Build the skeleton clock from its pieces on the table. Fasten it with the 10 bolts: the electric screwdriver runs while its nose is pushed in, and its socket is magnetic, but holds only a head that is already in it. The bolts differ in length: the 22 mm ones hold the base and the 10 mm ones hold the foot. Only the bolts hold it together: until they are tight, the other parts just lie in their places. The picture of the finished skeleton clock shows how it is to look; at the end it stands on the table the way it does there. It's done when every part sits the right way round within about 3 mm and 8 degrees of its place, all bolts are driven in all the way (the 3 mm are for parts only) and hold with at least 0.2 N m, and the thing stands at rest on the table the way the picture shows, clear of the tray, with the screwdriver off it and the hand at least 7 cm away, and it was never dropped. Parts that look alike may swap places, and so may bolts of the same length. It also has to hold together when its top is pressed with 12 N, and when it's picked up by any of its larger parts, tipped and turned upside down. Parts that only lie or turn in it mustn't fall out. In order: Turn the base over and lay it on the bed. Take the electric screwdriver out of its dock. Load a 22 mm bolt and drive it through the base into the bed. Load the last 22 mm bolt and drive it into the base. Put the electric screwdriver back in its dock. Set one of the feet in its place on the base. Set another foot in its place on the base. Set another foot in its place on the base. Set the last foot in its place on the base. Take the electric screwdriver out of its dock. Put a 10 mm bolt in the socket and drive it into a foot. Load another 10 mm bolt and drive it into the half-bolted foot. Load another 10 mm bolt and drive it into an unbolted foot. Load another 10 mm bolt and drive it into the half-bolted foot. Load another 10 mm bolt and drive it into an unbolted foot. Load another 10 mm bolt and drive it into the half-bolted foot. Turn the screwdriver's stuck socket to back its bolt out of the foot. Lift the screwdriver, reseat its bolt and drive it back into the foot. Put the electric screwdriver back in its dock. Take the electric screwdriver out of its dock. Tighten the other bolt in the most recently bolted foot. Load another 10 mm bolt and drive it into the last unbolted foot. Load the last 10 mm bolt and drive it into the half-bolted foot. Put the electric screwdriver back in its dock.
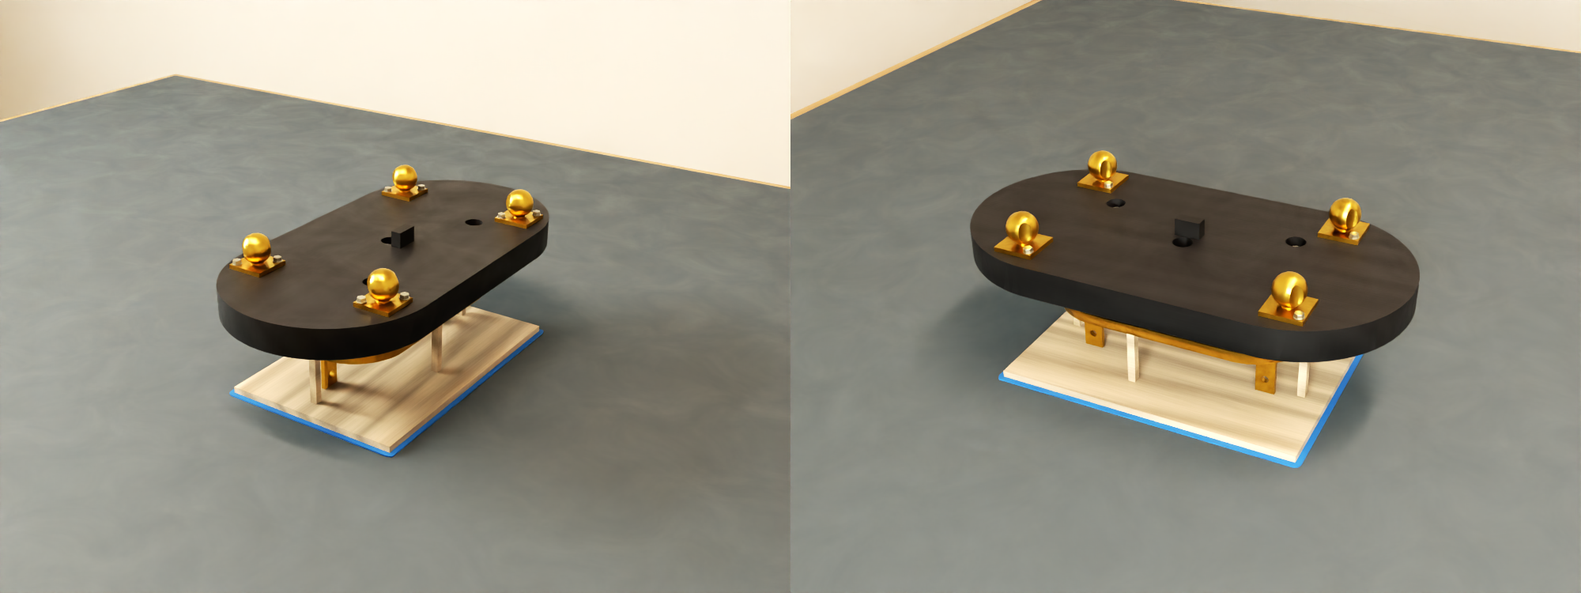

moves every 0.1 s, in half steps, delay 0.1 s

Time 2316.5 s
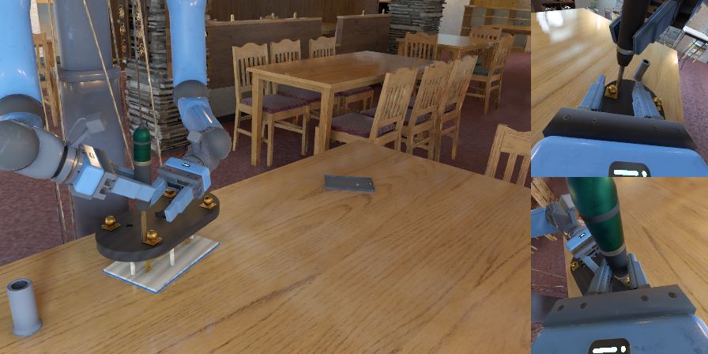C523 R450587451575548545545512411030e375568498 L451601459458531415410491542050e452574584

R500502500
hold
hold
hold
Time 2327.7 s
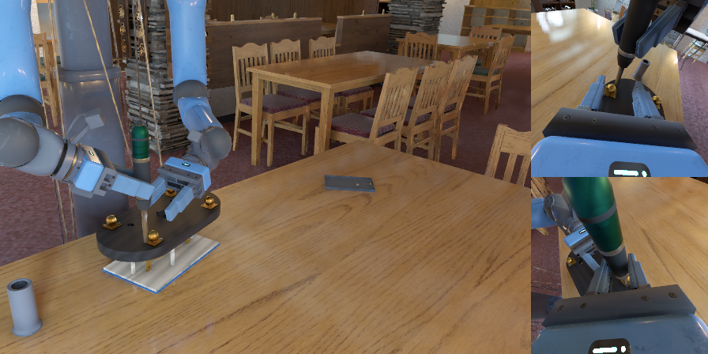C523 R450587453576549542547504412031e374569501 L451601459458531415410492542050e452574584

hold
hold
hold
hold
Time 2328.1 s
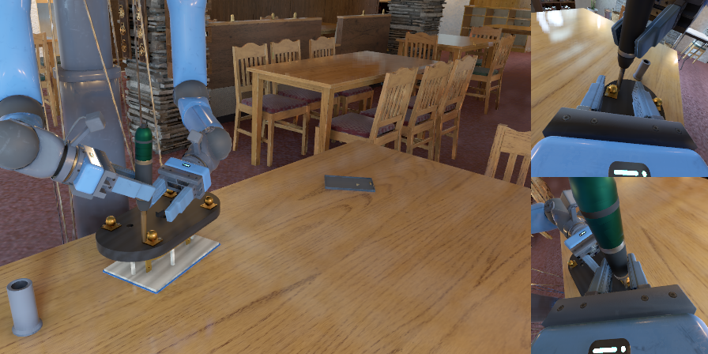C523 R450587453576548543545508411030e374569500 L451602459458531415410491542050e452574584

hold
hold
hold
hold
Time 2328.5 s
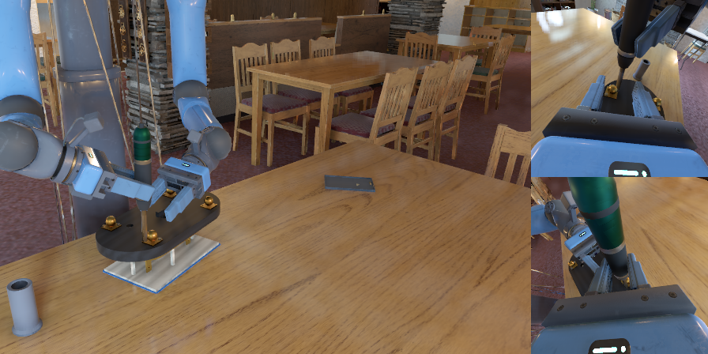C523 R450587452577548543545508411030e374569500 L451601459458531415410491542050e452574584

hold
hold
hold
hold
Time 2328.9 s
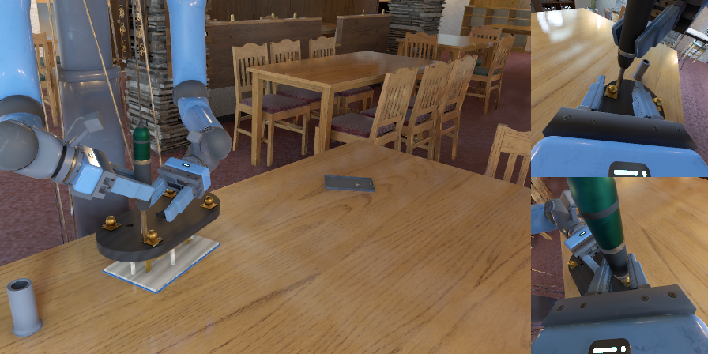C523 R450587453577548543545508411030e374569500 L451601459458531415410492542050e452574584

hold
hold
hold
hold
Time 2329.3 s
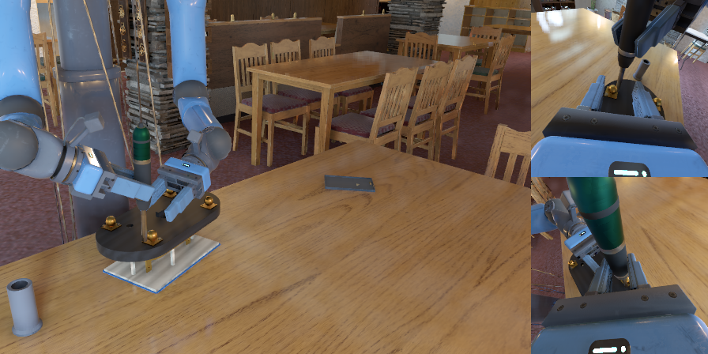C523 R450587452576548543545508411030e374569500 L451602459458531415410491542050e452574584

hold
hold
hold
hold
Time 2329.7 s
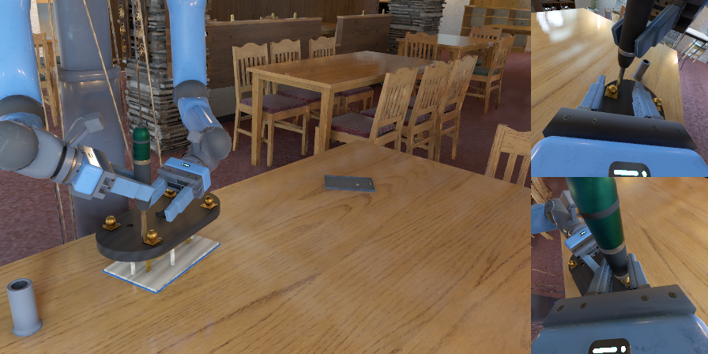C523 R450587452576548543545508411030e374569500 L451602459458531415410491542050e452574584

hold
hold
hold
hold
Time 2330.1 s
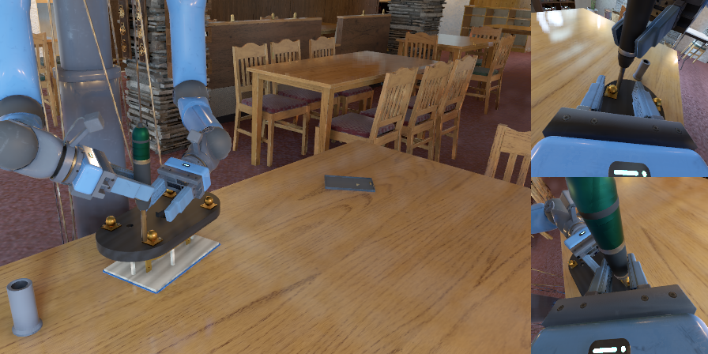C523 R450587452576548543545508411030e374569500 L451602459458531415410491542050e452574584

hold
hold
hold
hold
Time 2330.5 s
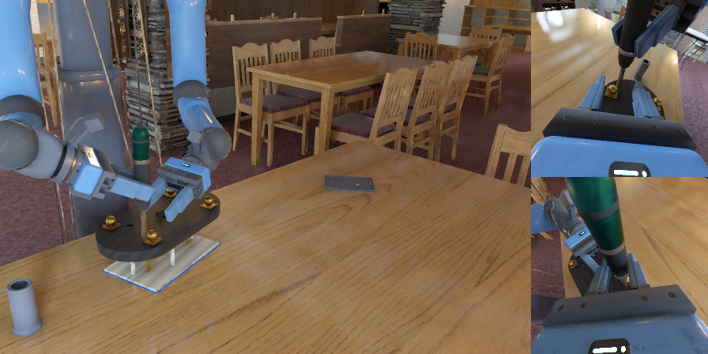C523 R450587452576548543545508411030e374569500 L451602459458531415410491542050e452574584

hold
hold
hold
hold
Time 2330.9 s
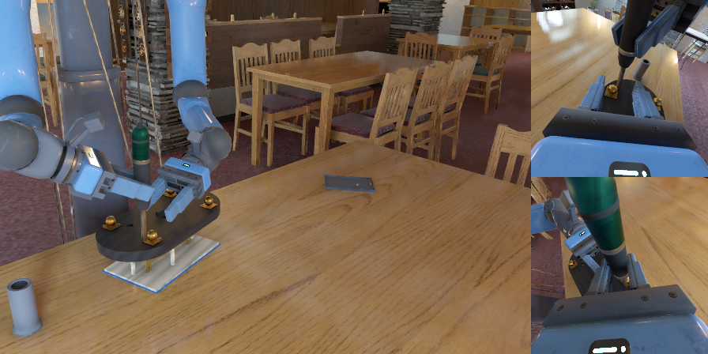C523 R450587452576548543545508411029e374569500 L451602459458531415410491542050e452574584

hold
hold
hold
hold
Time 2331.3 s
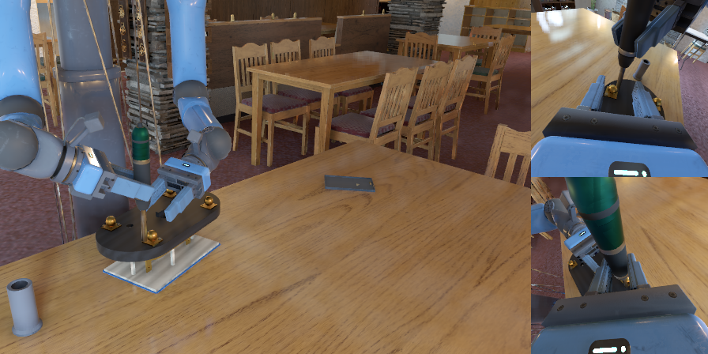C523 R450587452576548543545508411030e374569500 L451602459458531415410491542050e452574584

hold
hold
hold
hold
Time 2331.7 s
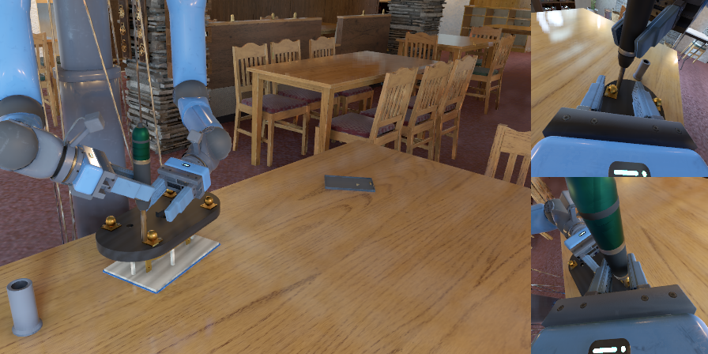C523 R450587452576548543545508411030e374569500 L451602459458531415410491542050e452574584

hold
hold
hold
hold
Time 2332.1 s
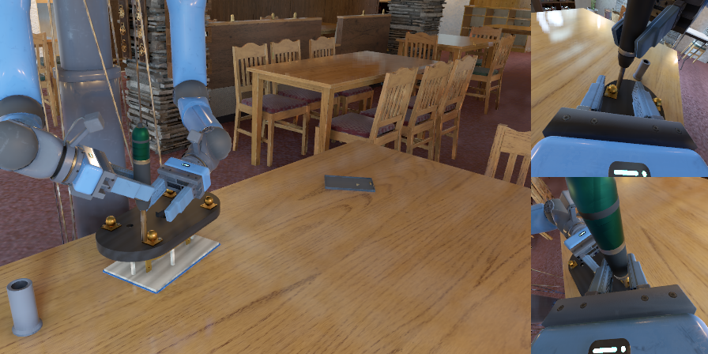C523 R450587452576548543545508411030e374569500 L451601459458531415410491542050e452574584

hold
hold
hold
hold
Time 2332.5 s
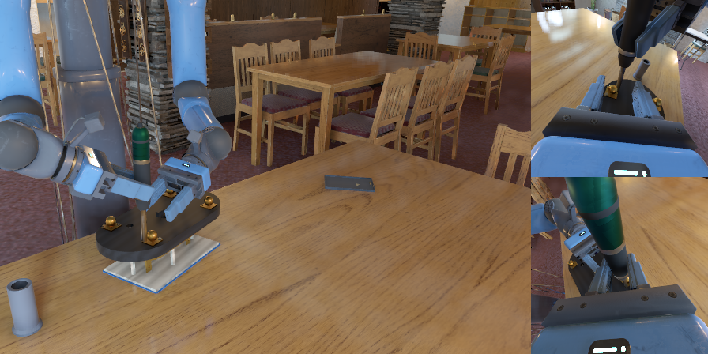C523 R450587452576548543545508411030e374569500 L451602459458531415410491542050e452574584

hold
hold
hold
hold
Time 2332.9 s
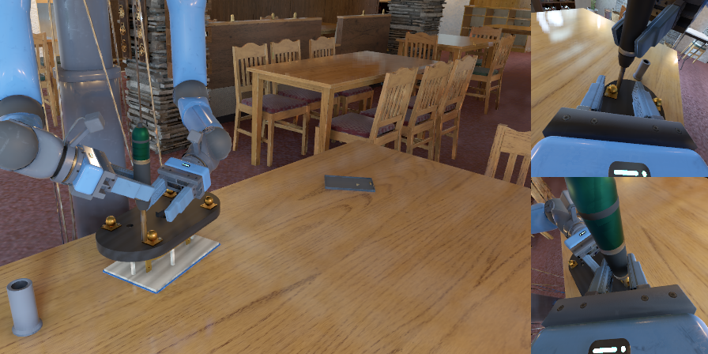C523 R450587452576548543545508411030e374569500 L451602459458531415410491542050e452574584

hold
hold
hold
hold
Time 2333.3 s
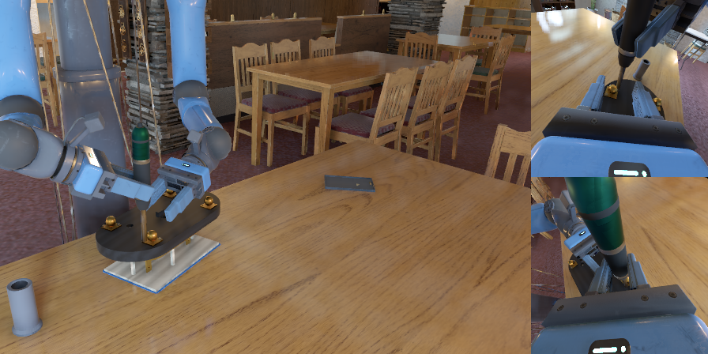C523 R450587452576548543545508411030e374569500 L451602459458531415410491542050e452574584

hold
hold
hold
hold
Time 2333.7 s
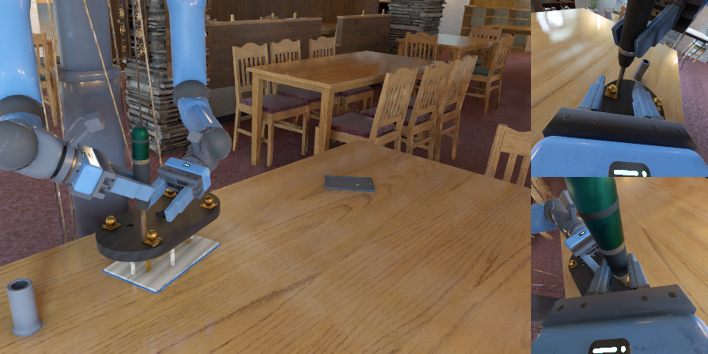C523 R450587452576548543545508411030e374569500 L451602459458531415410491542050e452574584

hold
hold
hold
hold
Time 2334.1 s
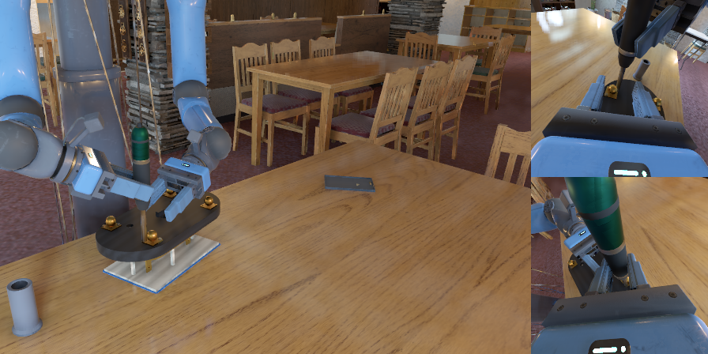C523 R450587452576548543545508411029e374569500 L451601459458531415410492542050e452574584

hold
hold
hold
hold
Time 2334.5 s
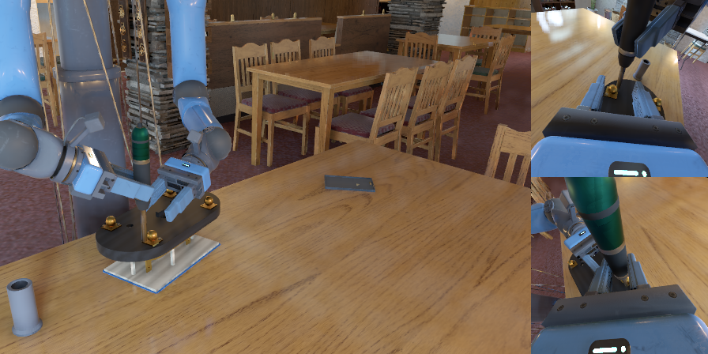C523 R450587452576549543545508411029e374569500 L451602459458531415410491542050e452574584

hold
hold
hold
hold
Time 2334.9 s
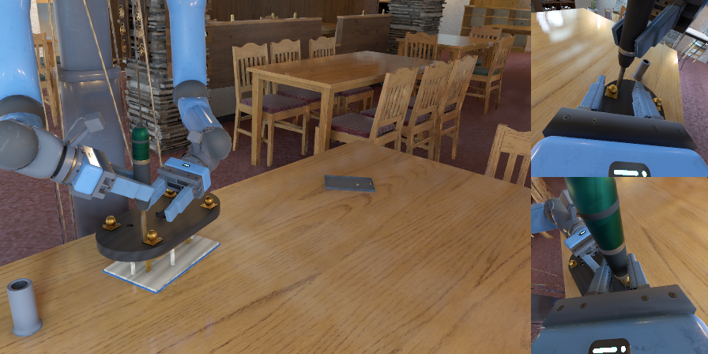C523 R450587452576549543545508411029e374569500 L451602459458531415410491542050e452574584

hold
hold
hold
hold
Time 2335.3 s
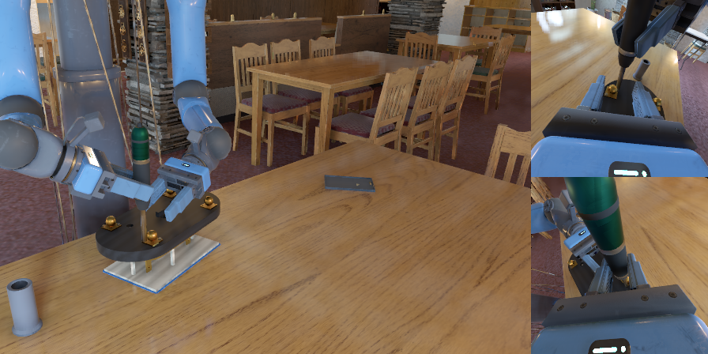C523 R450587452576549543545508411030e374569500 L451601459458531415410491542050e452574584

hold
hold
hold
hold
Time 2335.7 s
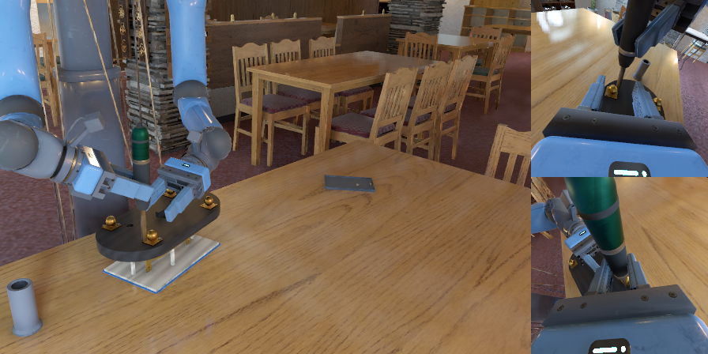C523 R450587452576549543545508411030e374569500 L451602459458531415410491542050e452574584

hold
hold
hold
hold
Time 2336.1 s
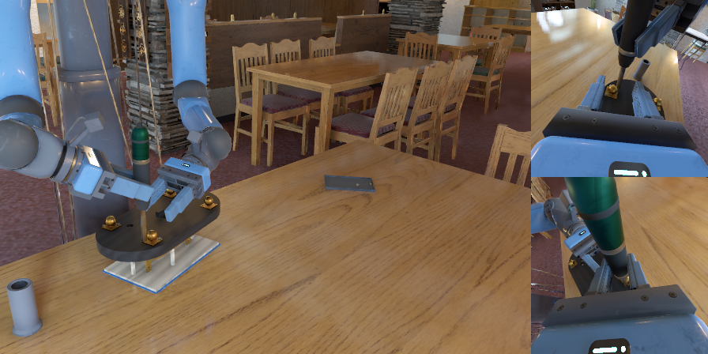C523 R450587452576549543545508411029e374569500 L451602459458531415410491542050e452574584

hold
hold
hold
hold
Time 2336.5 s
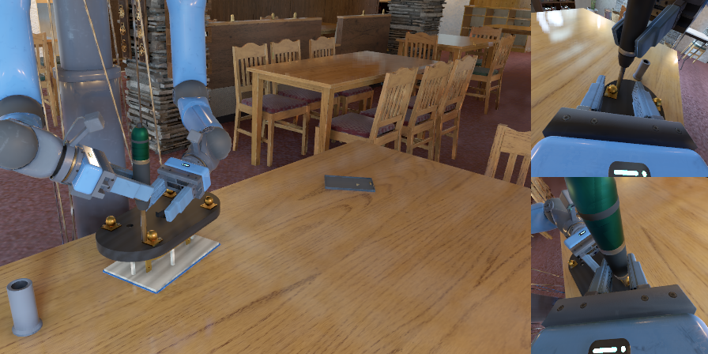C523 R450587452576549543545508411030e374569500 L451602459458531415410491542050e452574584

hold
R500500502502500500520
R500502502
hold
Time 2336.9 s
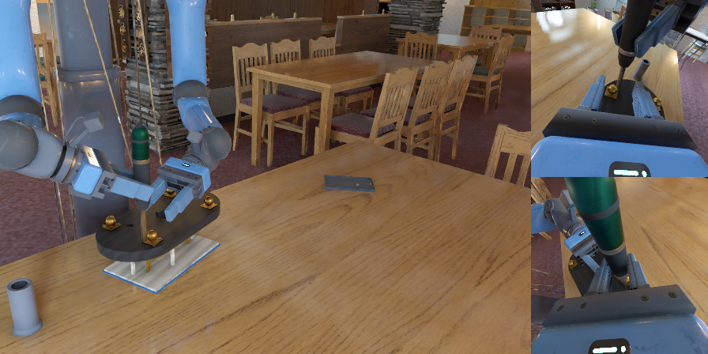C523 R450587452576548543545508411029e374569500 L451601459458531415410491542050e452574584

hold
hold
hold
hold
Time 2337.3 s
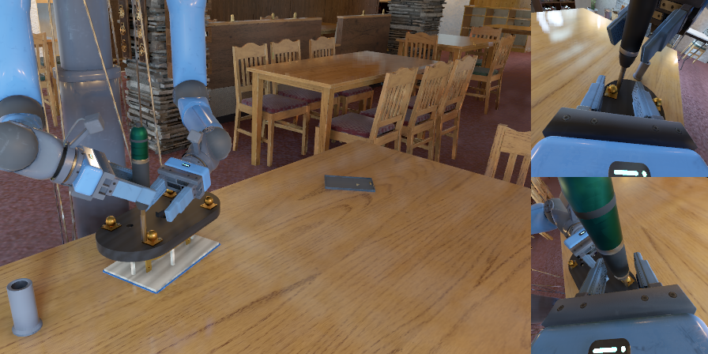C523 R450588453576548543545509411050e374569501 L451602459458531415410491542050e452574584

hold
hold
hold
R500498500500500500506
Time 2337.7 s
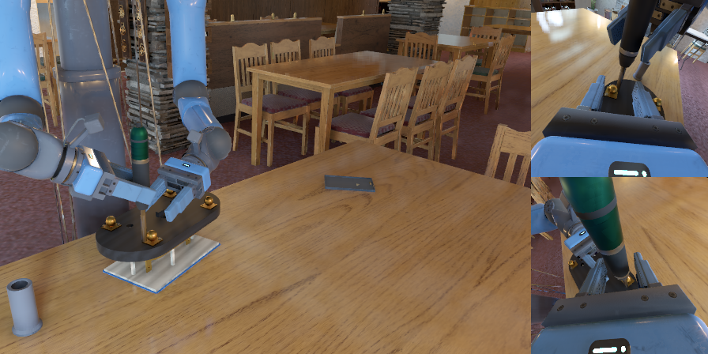C523 R450588453576548543545509411050e374569500 L451602459458531415410491542050e452574584

hold
R500500500
hold
hold
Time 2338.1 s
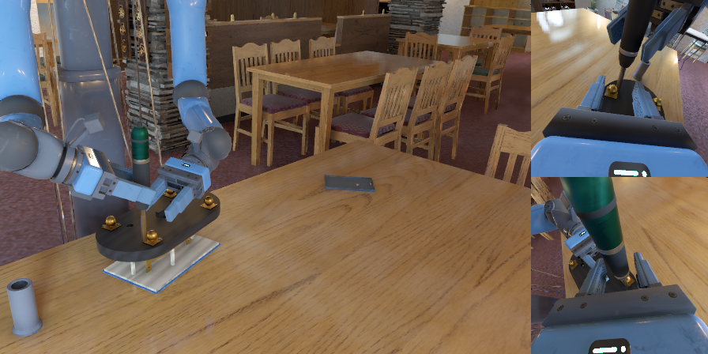C523 R450587453576548543545509411056e374569500 L451602459458531415410491542050e452574584

hold
hold
R500502500
hold
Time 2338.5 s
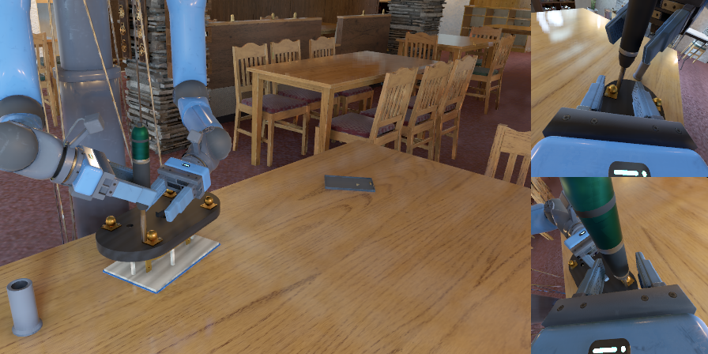C523 R450588453576548543545509411056e374569500 L451602459458531415410491542050e452574584

hold
hold
hold
hold
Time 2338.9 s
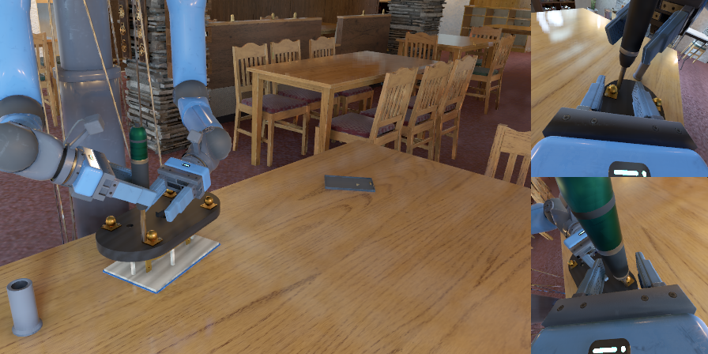C523 R450588452576548543545509411056e374569500 L451602459458531415410491542050e452574584

hold
hold
hold
hold
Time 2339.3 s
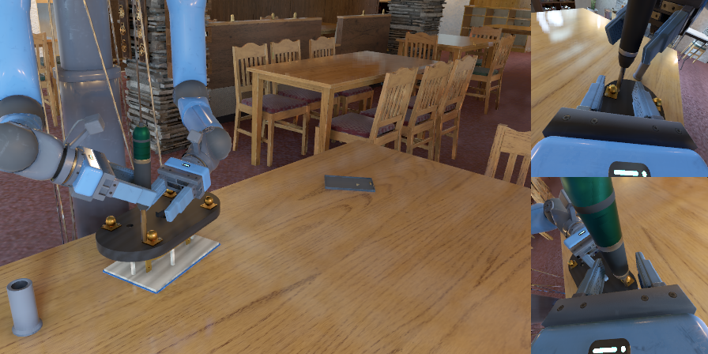C523 R450588452576548543545509411056e374569500 L451602459458531415410491542050e452574584

hold
hold
hold
hold
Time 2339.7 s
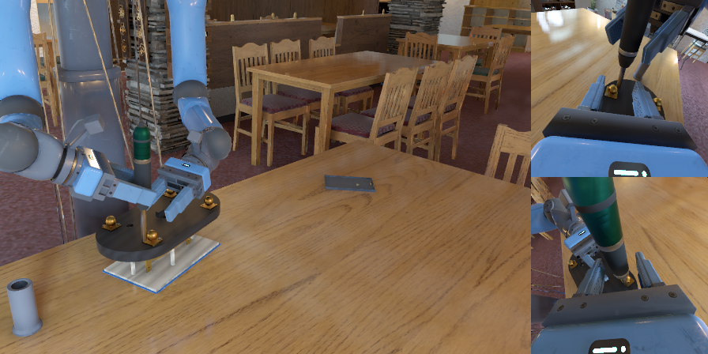C523 R450588452576548543545509411056e374569500 L451602459458531415410491542050e452574584

hold
hold
hold
hold
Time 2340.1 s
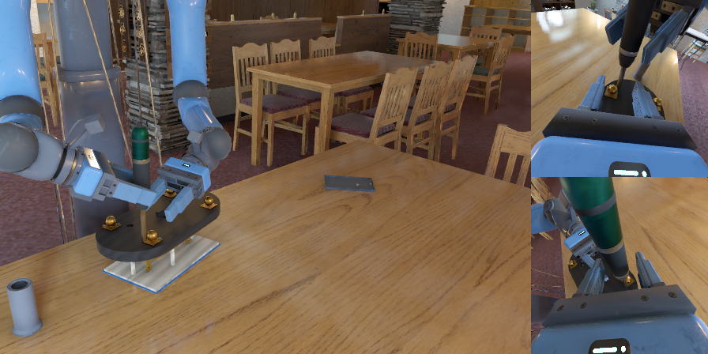C523 R450588452576548543545509411056e374569500 L451602459458531415410491542050e452574584

hold
hold
hold
hold
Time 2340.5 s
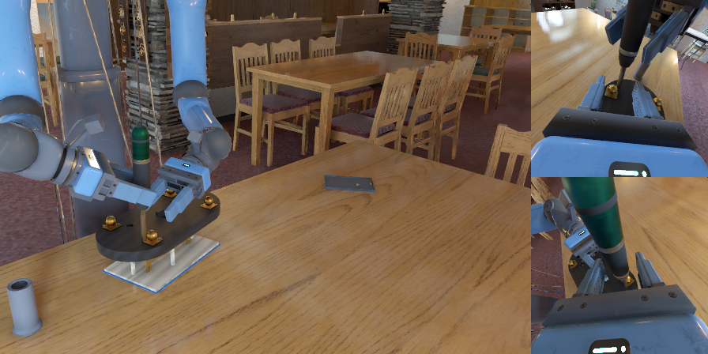C523 R450588452576548543545509411056e374569500 L451602459458531415410491542050e452574584

hold
hold
hold
hold
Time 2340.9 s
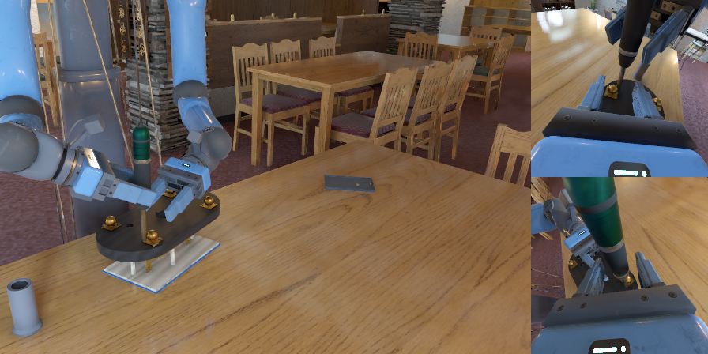C523 R450588452576548543545509411056e374569500 L451602459458531415410491542050e452574584

hold
hold
hold
hold
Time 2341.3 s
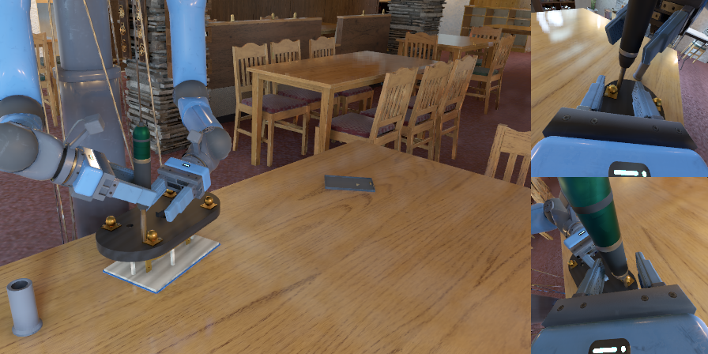C523 R450588452576548543545509411056e374569500 L451602459458531415410491542050e452574584

hold
hold
hold
hold
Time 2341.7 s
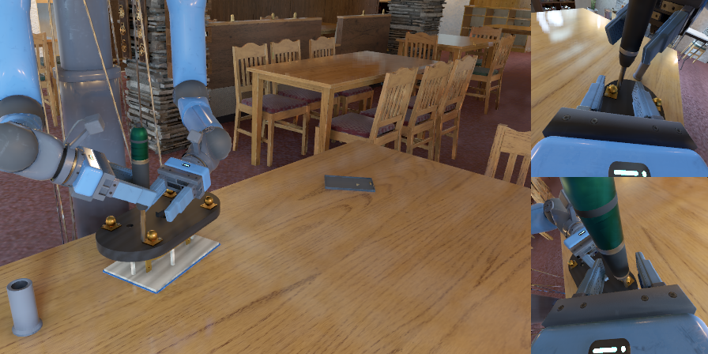C523 R450588452576548543545509411056e374569500 L451602459458531415410491542050e452574584

hold
hold
hold
hold
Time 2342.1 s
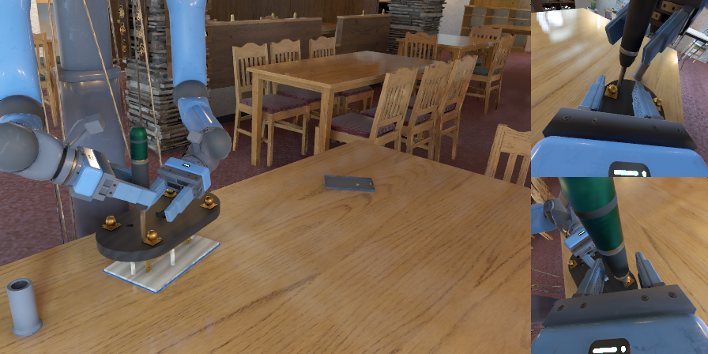C523 R450588452576548543545509411056e374569500 L451602459458531415410491542050e452574584

hold
hold
hold
hold
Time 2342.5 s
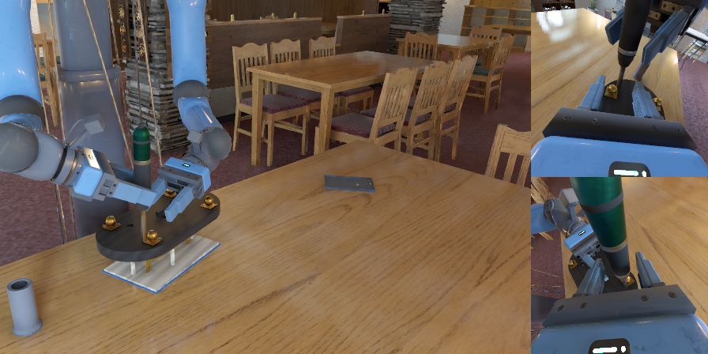C523 R450588452576548543545509411056e374569500 L451602459458531415410491542050e452574584

hold
hold
hold
hold
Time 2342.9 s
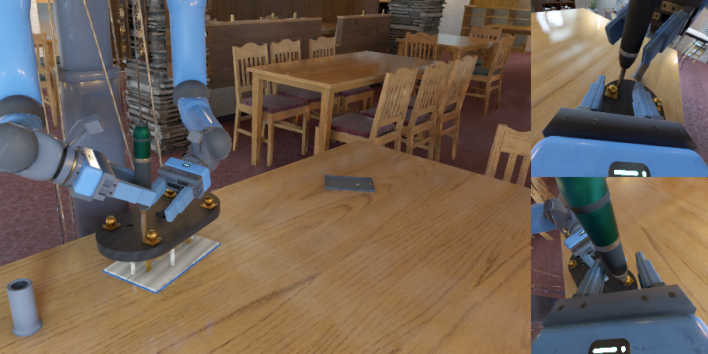C523 R450588452576548543545509411056e374569500 L451602459458531415410491542050e452574584

hold
hold
hold
hold
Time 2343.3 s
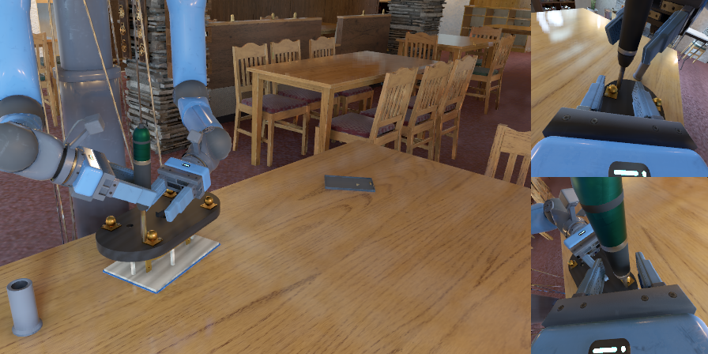C523 R450588452576548543545509411056e374569500 L451602459458531415410491542050e452574584

hold
hold
hold
hold
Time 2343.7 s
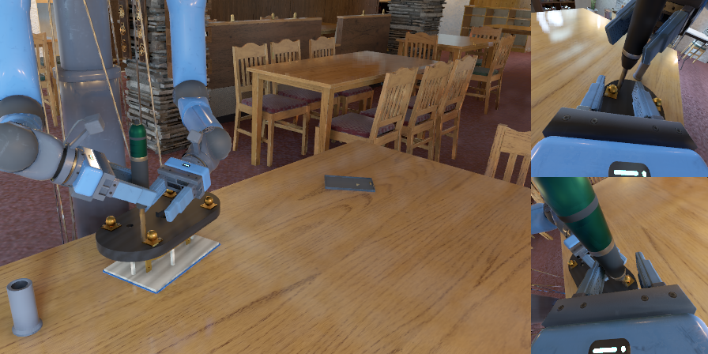C523 R450588452576548543545509411056e374569500 L451602459458531415410491542050e452574584

hold
hold
hold
hold
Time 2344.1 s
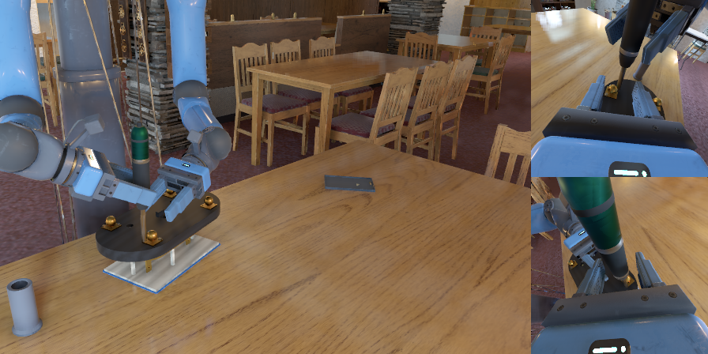C523 R450588452576548543545509411056e374569500 L451602459458531415410491542050e452574584

hold
hold
hold
hold
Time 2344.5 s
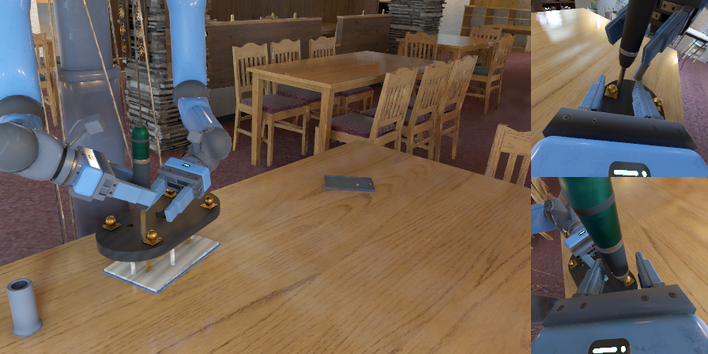C523 R450588452576548543545509411056e374569500 L451602459458531415410491542050e452574584

hold
hold
hold
hold
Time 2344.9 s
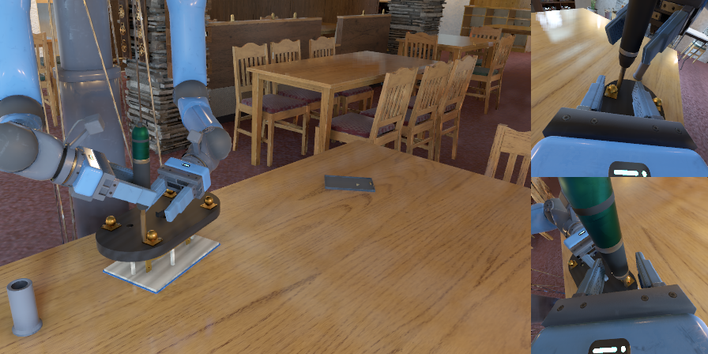C523 R450588452576548543545509411056e374569500 L451602459458531415410491542050e452574584

hold
hold
hold
hold
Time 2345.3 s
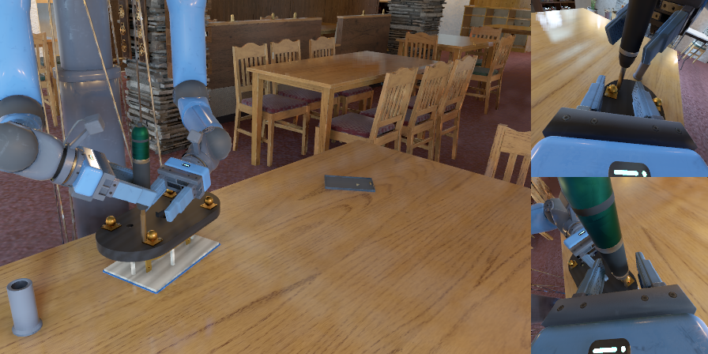C523 R450588452576548543545509411056e374569500 L451602459458531415410491542050e452574584

hold
hold
hold
hold
